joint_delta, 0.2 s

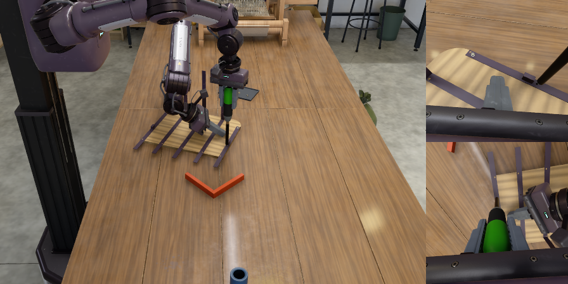R joints 109 13 -123 85 -63 21 96, 522 -62 941, -1 0 -100, -92 40 1, 30. L joints 76 1 -129 87 -53 -65 2, 503 4 785, 79 5 -61, 6 -100 -1, 0. Torso joints 750. Base. Camera 469 -1315 1655, 0 82 -57, 100 0 0

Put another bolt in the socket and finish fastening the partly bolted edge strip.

R497498500498501499500470 L500499498498502503499500 B500500500
